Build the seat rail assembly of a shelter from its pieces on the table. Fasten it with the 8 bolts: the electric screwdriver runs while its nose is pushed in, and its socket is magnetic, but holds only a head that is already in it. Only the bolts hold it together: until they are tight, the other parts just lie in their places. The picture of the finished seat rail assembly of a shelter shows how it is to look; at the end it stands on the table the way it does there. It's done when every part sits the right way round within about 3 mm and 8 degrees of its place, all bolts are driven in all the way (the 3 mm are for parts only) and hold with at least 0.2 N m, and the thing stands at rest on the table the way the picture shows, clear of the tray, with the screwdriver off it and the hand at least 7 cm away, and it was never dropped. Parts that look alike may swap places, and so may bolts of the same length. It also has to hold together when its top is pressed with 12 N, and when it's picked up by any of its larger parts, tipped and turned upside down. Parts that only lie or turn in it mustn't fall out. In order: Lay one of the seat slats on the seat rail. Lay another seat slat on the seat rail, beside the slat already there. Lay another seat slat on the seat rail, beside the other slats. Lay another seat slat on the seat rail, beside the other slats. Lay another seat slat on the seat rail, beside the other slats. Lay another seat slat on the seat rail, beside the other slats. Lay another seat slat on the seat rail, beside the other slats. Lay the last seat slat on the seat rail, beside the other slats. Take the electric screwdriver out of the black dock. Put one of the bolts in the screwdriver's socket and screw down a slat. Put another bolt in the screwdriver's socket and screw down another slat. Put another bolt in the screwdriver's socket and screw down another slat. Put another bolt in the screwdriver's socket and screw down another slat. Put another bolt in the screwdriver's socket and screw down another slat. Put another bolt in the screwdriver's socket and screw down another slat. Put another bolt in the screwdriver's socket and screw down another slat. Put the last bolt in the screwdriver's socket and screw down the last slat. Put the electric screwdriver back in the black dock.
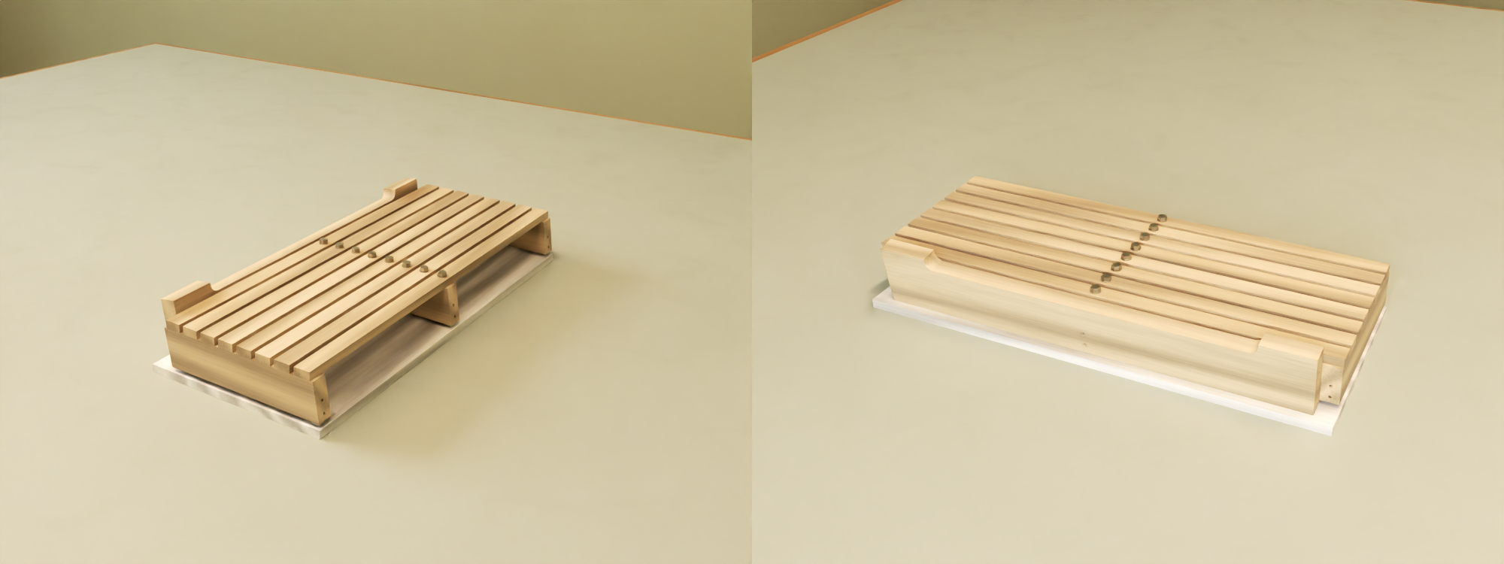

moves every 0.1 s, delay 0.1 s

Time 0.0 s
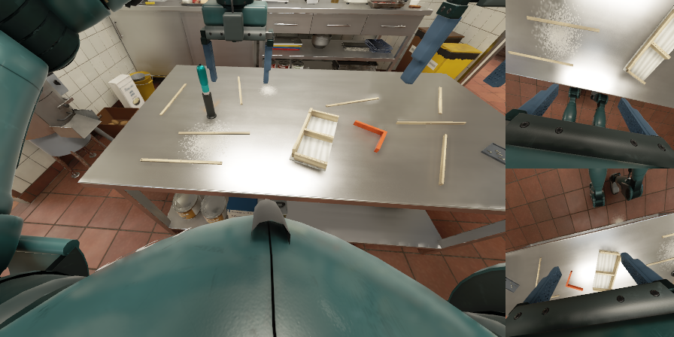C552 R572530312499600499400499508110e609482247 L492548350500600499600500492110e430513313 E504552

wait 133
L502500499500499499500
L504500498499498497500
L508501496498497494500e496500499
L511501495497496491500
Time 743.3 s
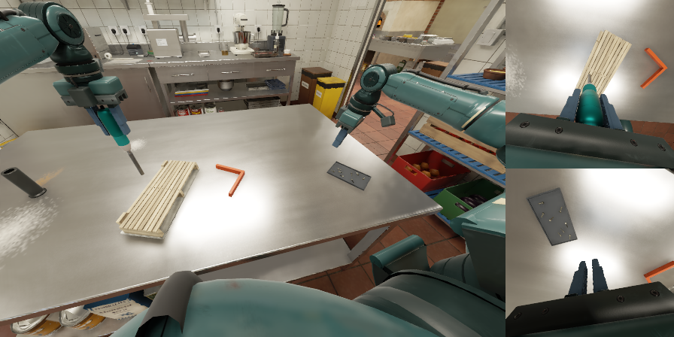C542 R572583372488599510430499428010e613537300 L409559349500600499600500509035e403522276 E479542

R538527519496501495500
R535523518496500495500
R531518515497500495500
R522512510498500496500
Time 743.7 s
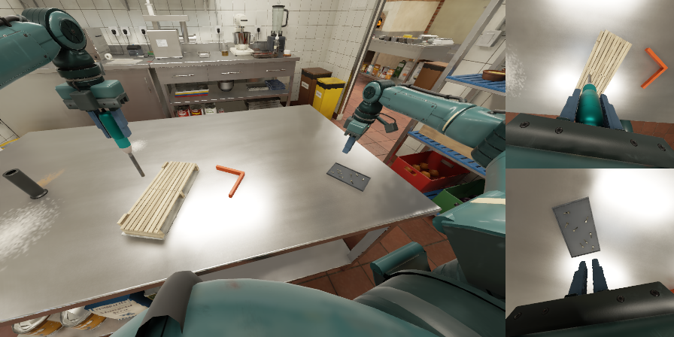C542 R590597380496600502430499428010e608540305 L409561349500600499600500509035e402523276 E479542

R513508507
R506503504500500499500
hold
hold
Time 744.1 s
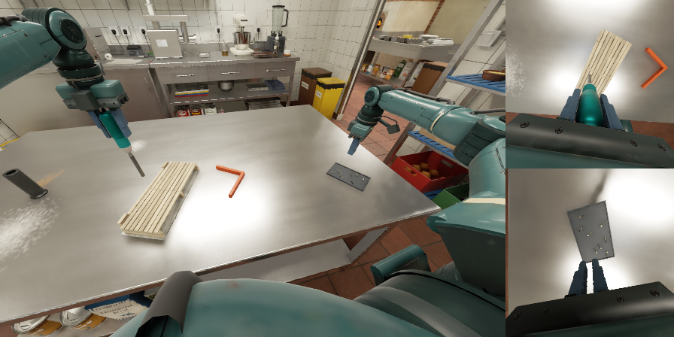C542 R597601384500600499430499428010e605541309 L409561349500600499600500509035e402523276 E479542

L500499500
hold
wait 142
R500500500500499500500
R501501499500495500500
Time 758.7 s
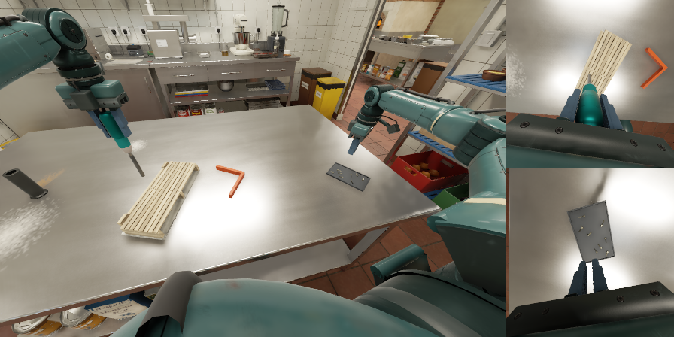C542 R597601384500600500430500428010e605541309 L409561349500600499600500509035e402523276 E479542

R502503498499488500500
R503505496500478500500
R503506494500469500500
R503507493500462500500
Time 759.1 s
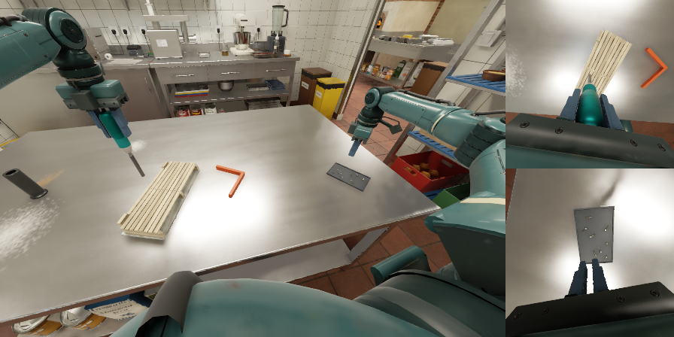C542 R598602383500600499449500414010e605542308 L409561349500600499600500509035e402523276 E479542

R504509492500457500500
R504510492500454500500
R505509492500453500500
R504510491500453500500e506499493
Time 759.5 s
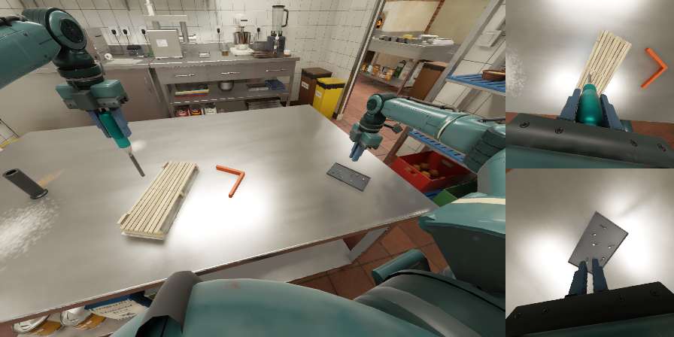C542 R599606379501600500510499401010e608543305 L409561349500600499600500509035e402523276 E479542

R505510491500453500500
R504510492500453500500
R504510492500455500500
R504508493500459500500
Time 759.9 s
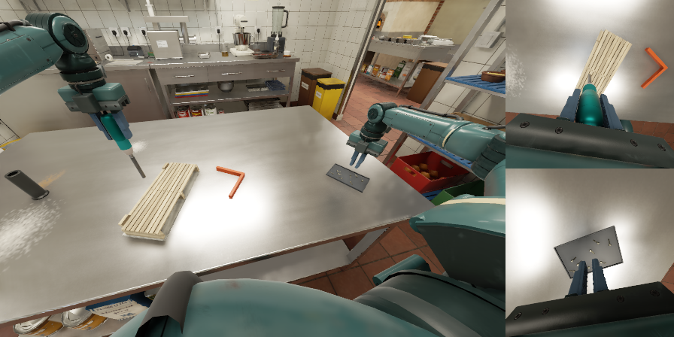C542 R601612376501600500571499430010e611545302 L409562349500600499600500509035e402524276 E479542

R504507493500466500500
R502505496500475500500
R501503498500485500500
R500501499500493500500
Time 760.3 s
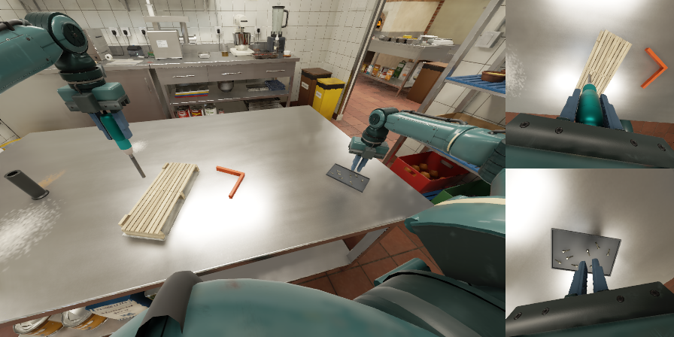C542 R602614373501600500595499468010e612545300 L409562349500600499600500509035e402524276 E479542

hold
hold
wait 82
R500501500
R500504500
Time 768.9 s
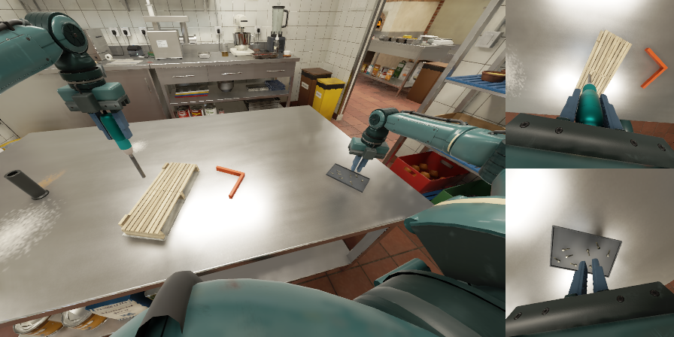C542 R602615373501600500596499471010e612545300 L409562349500600499600500509035e402524276 E479542

R500509500500499500500
R500515500500498500500
R500518500
R500517500500499500500
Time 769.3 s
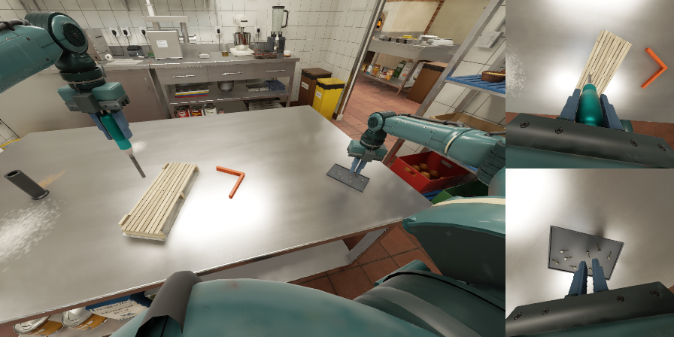C542 R602618373501600500596499472010e612546301 L409562349500600499600500509035e402524276 E479542

R500514500
R499509500
R499505500
hold
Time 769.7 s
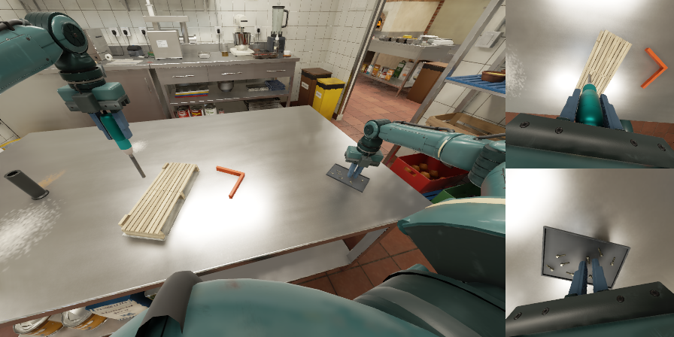C542 R602624373501600500596499473010e611548302 L409562349500600499600500509035e402524276 E479542

hold
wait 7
R500501499
R500502499
R500503499
